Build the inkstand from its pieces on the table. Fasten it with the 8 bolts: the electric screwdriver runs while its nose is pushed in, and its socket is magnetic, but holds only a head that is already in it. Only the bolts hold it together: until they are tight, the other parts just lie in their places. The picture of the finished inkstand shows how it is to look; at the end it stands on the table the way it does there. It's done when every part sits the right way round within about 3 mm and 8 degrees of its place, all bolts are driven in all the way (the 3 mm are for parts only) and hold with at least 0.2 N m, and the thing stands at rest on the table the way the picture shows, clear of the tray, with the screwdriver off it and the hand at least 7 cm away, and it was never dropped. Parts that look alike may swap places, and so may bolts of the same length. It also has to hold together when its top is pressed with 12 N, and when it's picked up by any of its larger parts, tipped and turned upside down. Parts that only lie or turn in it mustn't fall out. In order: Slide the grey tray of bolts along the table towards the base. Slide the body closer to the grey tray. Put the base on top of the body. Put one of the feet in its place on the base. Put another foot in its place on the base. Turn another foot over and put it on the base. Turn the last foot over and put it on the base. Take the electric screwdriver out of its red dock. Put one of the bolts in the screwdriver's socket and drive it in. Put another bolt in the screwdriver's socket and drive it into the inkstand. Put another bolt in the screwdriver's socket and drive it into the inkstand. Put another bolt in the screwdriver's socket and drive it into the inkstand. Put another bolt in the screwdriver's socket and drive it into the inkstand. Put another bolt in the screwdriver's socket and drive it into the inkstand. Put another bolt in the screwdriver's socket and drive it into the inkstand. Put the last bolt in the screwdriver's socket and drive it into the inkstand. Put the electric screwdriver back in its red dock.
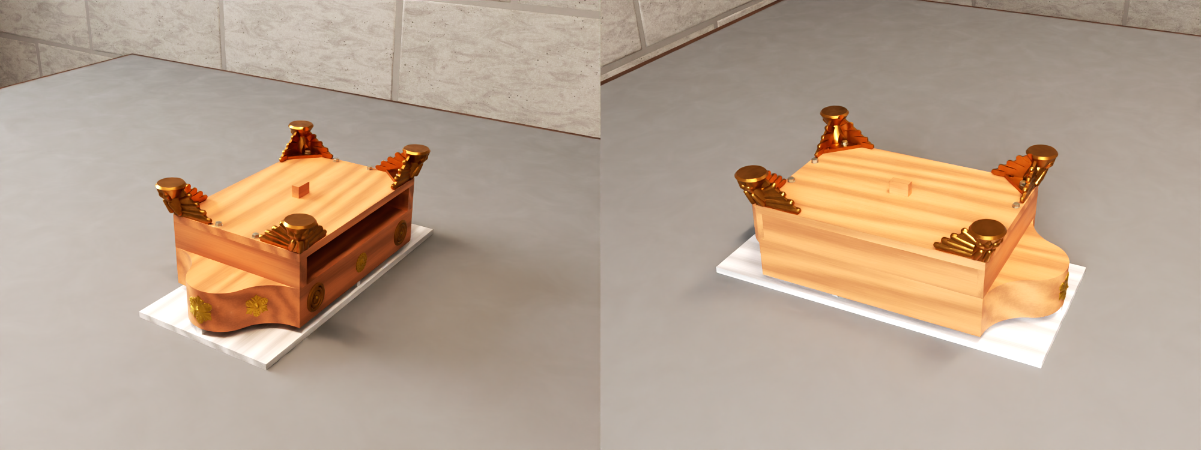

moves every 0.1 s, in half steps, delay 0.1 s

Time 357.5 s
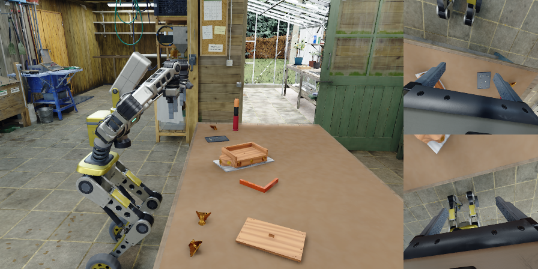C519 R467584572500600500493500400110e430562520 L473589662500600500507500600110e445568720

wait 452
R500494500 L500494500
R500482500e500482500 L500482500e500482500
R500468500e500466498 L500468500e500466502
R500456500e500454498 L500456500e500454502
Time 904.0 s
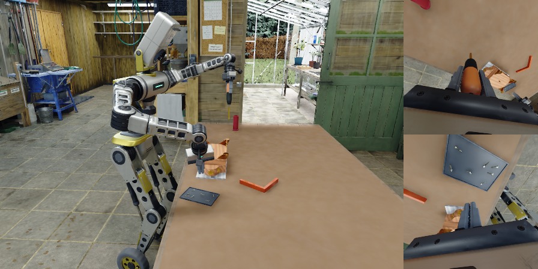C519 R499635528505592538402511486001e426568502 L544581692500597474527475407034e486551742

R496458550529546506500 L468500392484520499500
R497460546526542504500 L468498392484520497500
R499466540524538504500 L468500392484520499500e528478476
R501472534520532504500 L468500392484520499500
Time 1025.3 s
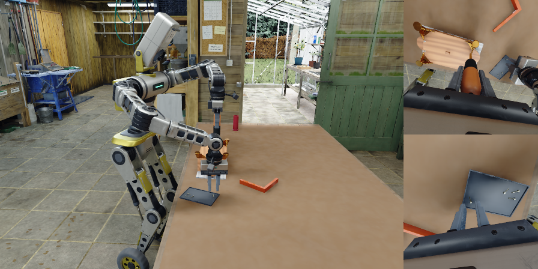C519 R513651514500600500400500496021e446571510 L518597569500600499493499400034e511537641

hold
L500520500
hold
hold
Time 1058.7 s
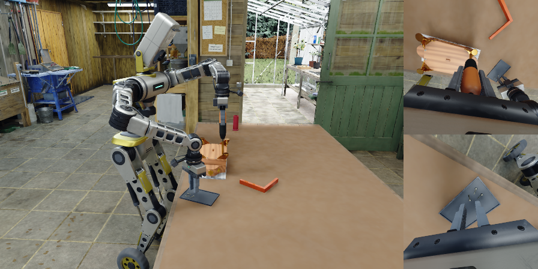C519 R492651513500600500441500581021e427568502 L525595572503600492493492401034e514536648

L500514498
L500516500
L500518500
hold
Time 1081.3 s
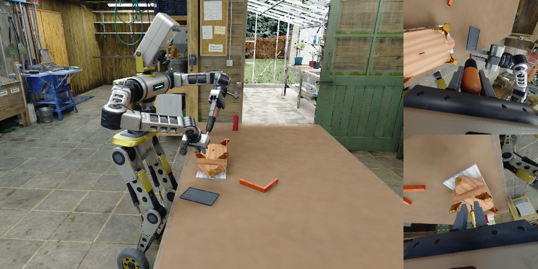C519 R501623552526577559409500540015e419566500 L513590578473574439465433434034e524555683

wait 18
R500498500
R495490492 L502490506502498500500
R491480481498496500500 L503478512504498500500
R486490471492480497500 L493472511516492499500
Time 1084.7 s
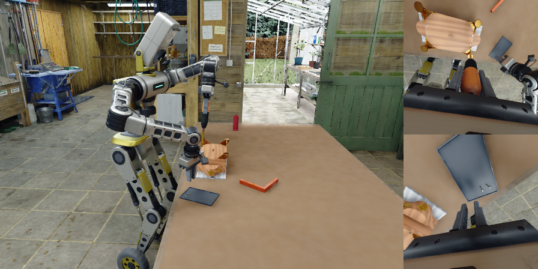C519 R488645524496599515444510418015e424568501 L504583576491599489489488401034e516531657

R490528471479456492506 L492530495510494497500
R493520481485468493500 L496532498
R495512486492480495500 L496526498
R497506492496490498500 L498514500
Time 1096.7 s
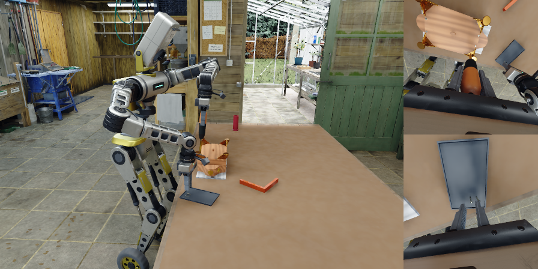C519 R486651518500600500474500403021e421569501 L501596575493600496494495400034e514535648

L500520500
hold
hold
hold
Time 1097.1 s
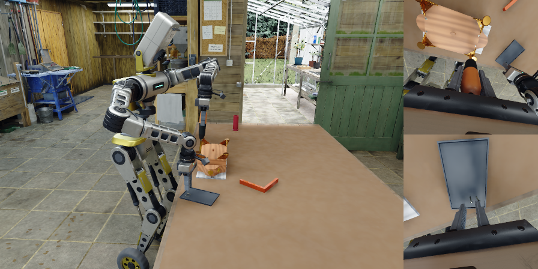C519 R486651518500600500474500403021e421569501 L501596575492600496494495400034e514535648

hold
hold
L498520502
hold
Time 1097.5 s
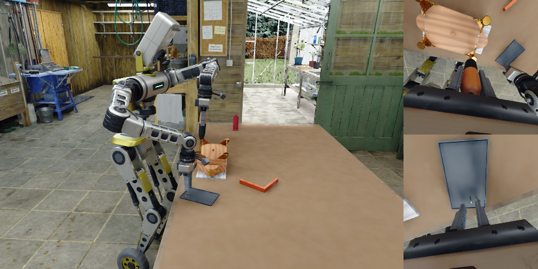C519 R486651518500600500474500403021e421569501 L501597575493600496494495400034e514535648

hold
hold
L500520500
hold
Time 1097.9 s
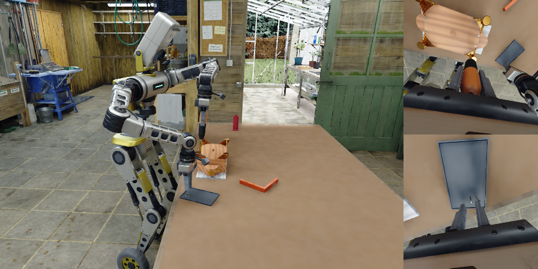C519 R486651518500600500474500403021e421569501 L501597575493600496494495400034e514535648

hold
hold
hold
L498520500
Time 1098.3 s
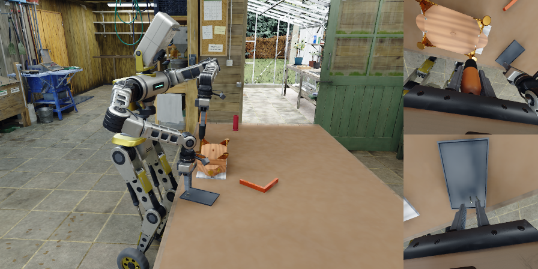C519 R486651518500600500474500403021e421569501 L501597575493600496494495400034e514535648

hold
hold
L500520500
hold
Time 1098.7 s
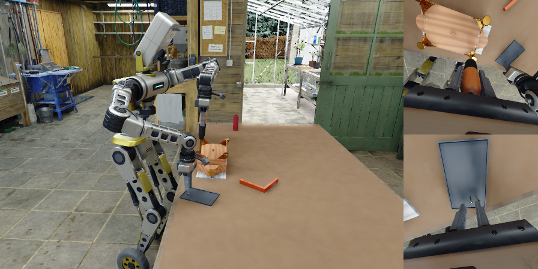C519 R486651518500600500474500403021e421569501 L501597575493600496494495400034e514535648

hold
hold
hold
hold
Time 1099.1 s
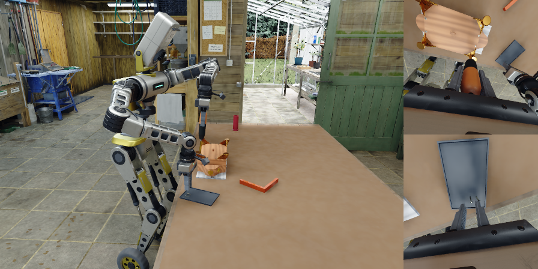C519 R486651518500600500474500403021e421569501 L501597575493600496494495400034e514535648

hold
hold
hold
hold
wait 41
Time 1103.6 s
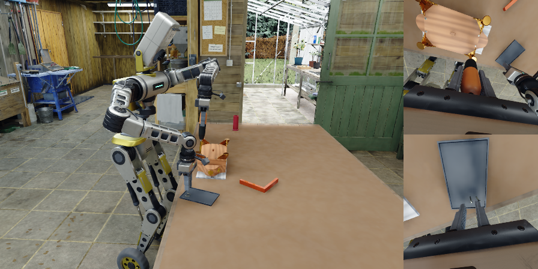C519 R486651518500600500474500403021e421569501 L501597575493600496494495400034e514535648

hold
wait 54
R504508498500500500495
R508516497
R512526499500500500488
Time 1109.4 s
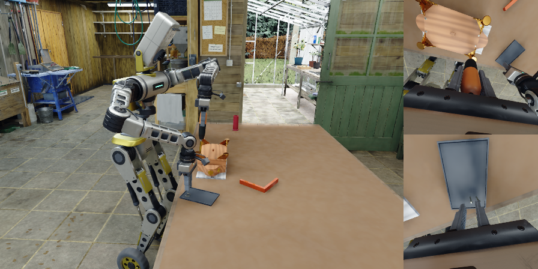C519 R486651518500600500474500403021e421569501 L501597575493600496494495400034e514535648

R514530497
R512528499
R508520499
R502514500
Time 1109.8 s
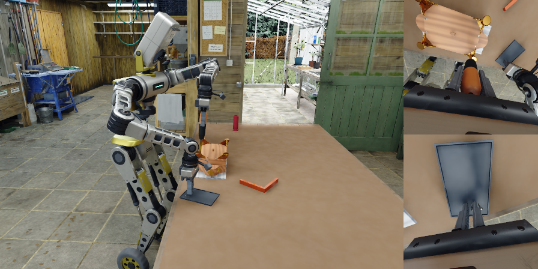C519 R488657518500600500474500403009e425572502 L501597575492600496494495400034e514535648

hold
hold
R500504498500500500490
hold
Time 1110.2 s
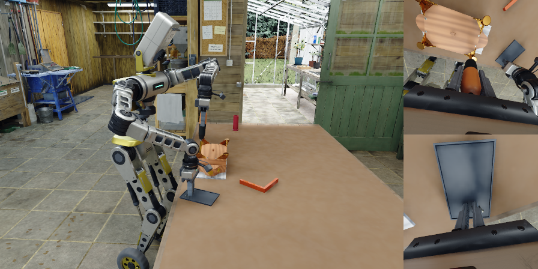C519 R489658518500600500474500403009e425573503 L501597575493600496494495400034e514535648

hold
hold
hold
hold
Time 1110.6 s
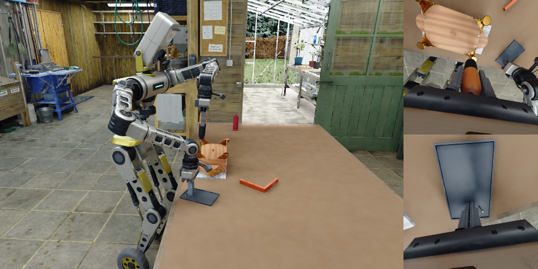C519 R489658518500600500474500403001e425573503 L501597575493600496494495400034e514535648

hold
hold
hold
hold
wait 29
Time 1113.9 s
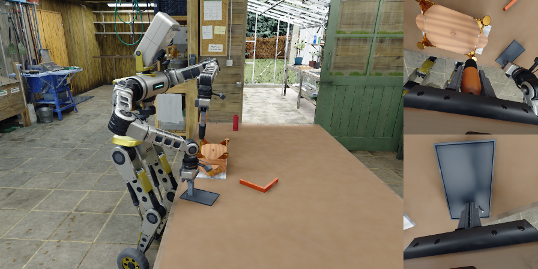C519 R489658518500600500474500403001e425573503 L501597575493600496494495400034e514535648

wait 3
R500496498 L500516500
R502480498 L500508502
R504464504502506502500 L500500502
R503454512508518505500 L502490502
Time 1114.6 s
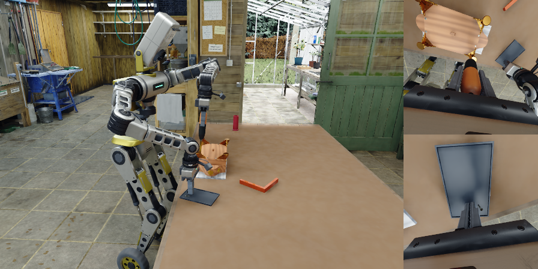C519 R489656517500600500474500404001e425572502 L501597575492600496494495400034e514535648

R506452522517536507500 L502478502
R508456531523552510500e508486499 L500462502
R509458535527562512500 L502450504494504500500
R511460539529564514500 L509452507478512502500
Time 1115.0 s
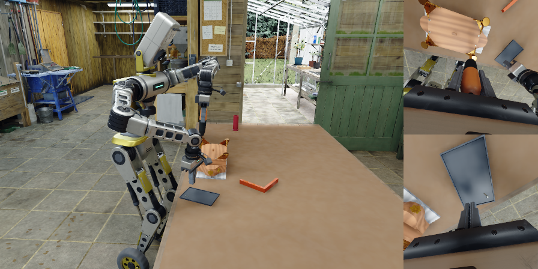C519 R490645523496599514446509417001e425569502 L502591575493600496493495400034e514533649

R513460539529566514500 L519460515464518505500
R513460539527566514500 L528474520454524507500
R513458537527566514500 L532490520450526508500
R515458537529566514500 L533498516450526506500
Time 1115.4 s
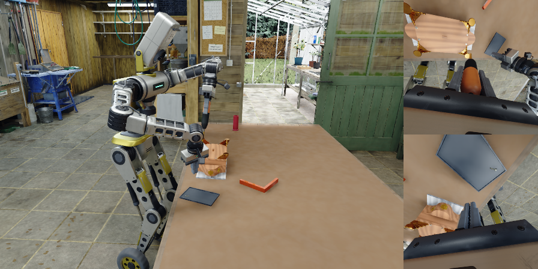C519 R493637531498593536412515456001e425568502 L506584578487594470479467408034e519534664

R515458537529566514500 L531502512454524505500
R517458537529566512500 L529506508460520505500
R517460535527562512500e473488494 L522512500468516504500
R514462531525558512500 L509518491478512502500
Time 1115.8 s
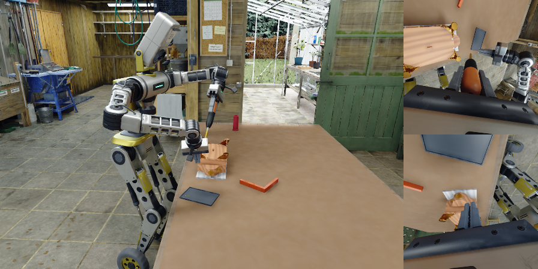C519 R496627539512584553401510506001e420567501 L513585581476580444467439427034e523548682

R514472527523548510500 L501522486488506501500
R514490527517536507500 L497516486494502500500
R512508527510522503500 L495512490
R510516521
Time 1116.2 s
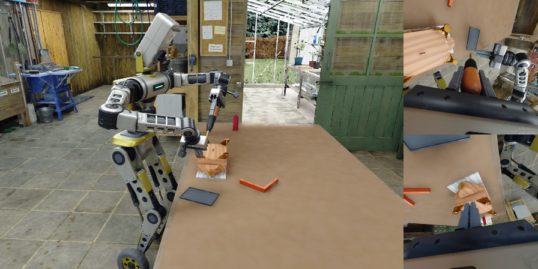C519 R499623545524577558408500538001e416566500 L513589578473575439465434434034e524555683

R507516514500502500500
L500498500
hold
hold
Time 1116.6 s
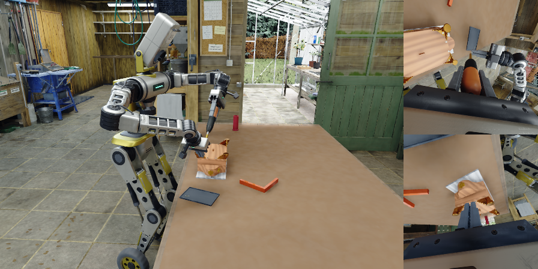C519 R501625548526577558408500540001e418567500 L513590578473575439465434434034e524555683

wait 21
R498502504
R495504510
R495502510
R499494508
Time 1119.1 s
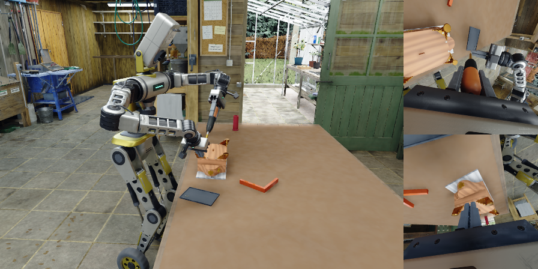C519 R500626549526577559408500540001e418567500 L513590578473575439465434434034e524555683

hold
R502496502
hold
hold
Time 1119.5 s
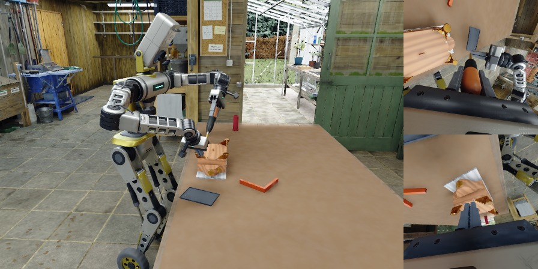C519 R500625550525577558408500540001e418567500 L513590578473575439465434434034e524555683

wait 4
R500498502
R502494504
R502492506
R502492506
R502492506
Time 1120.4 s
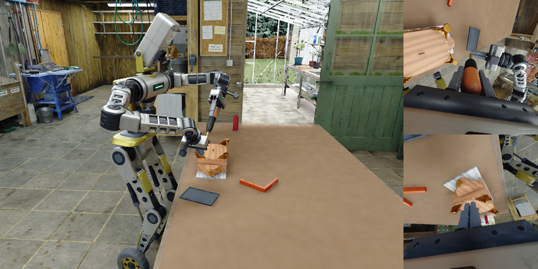C519 R500624550525577558408500540001e418567500 L513590578473575439465434434034e524555683

R503492508
R503490510
R505488510
R505488512
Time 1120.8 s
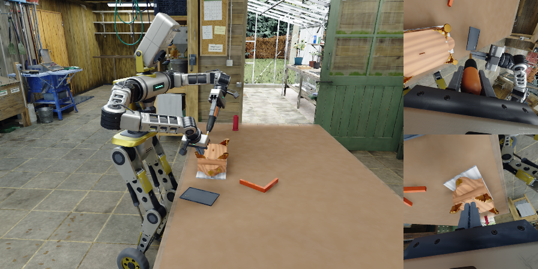C519 R501623551525578558409500540001e419567500 L513589578473575439465434434034e524555683

R505490512
hold
R503492508 L496504496498500500500
hold
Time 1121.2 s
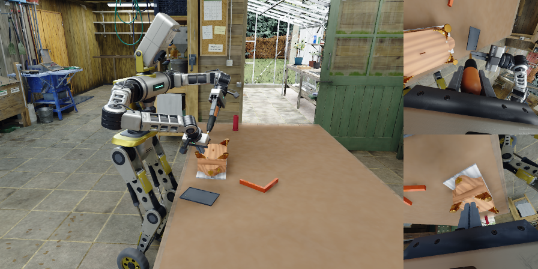C519 R501622552525578558409500541001e419567500 L513589578473575439465434434034e524555683

hold
R502496504
R500500502
R500502500
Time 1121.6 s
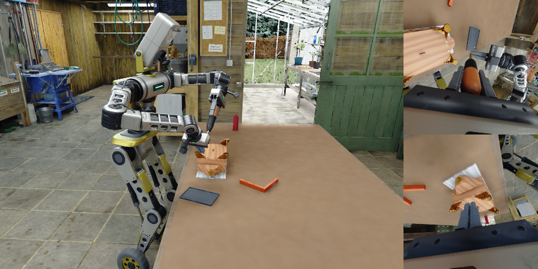C519 R501622552525578558409500540001e419567500 L513589578473575439465434434034e524555683

R498504496
R498504496
hold
hold
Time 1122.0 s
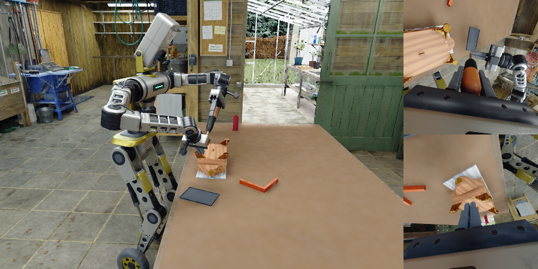C519 R501623551525577558408500540001e418567500 L513590578473574439465433434034e524555683

L500498500
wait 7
R500502500500500500515
hold
hold
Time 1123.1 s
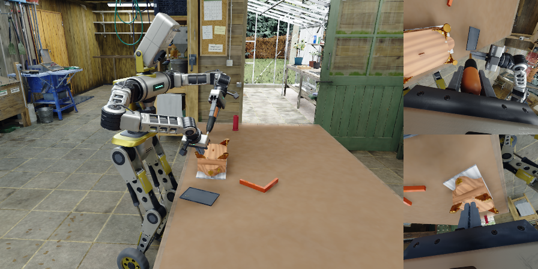C519 R501623551526577558408500540015e418567500 L513590578473575439465433434034e524555683

hold
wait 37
R498496496 L500494504
R493484486500498500500 L503484516502498500500
R488482475496488498500 L502476532510494499500
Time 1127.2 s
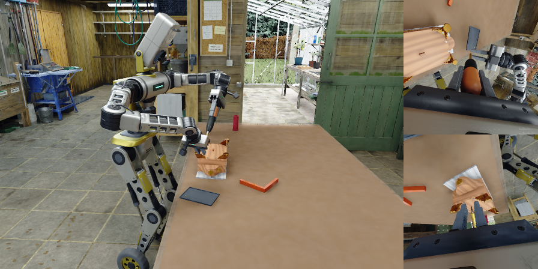C519 R500623550525577559408500540016e418567500 L513589578473575439465434434034e524555683

R483502465487468493500 L494474557528486496500
R481526459479448488500 L485476571540482493500
R477538456475436486500 L485478567540482493500
R476544454473432486500e524500504 L488484555534484495500
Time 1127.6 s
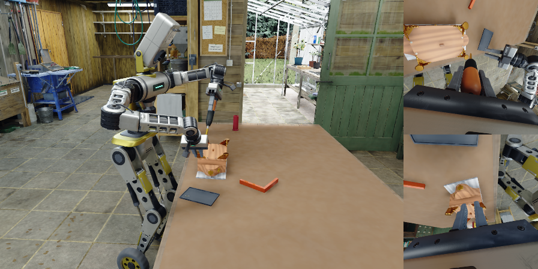C519 R497625543514582555401509512016e418567500 L511584590482587455470451418034e522546687

R478546453473428484500 L491490539526488496500
R480546453471428484500 L494496527518492497500
R480546453471428484500 L496496522516494497500
R482544451471428484500 L494496529520490497500
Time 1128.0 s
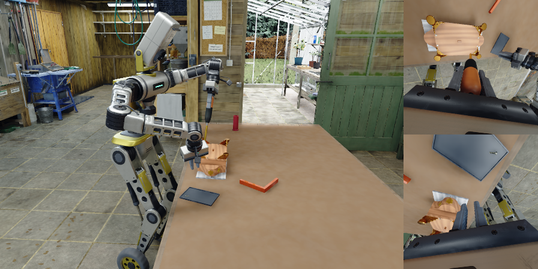C519 R492635533498592540411517458016e423567501 L510582598488594469476467408034e521538687

R482546449471428484500 L493496543532486496500
R484546451473430484500 L492500555540482493500
R486542451473432484500 L492504555540480493500
R487538455475436486500 L493512547534484495500
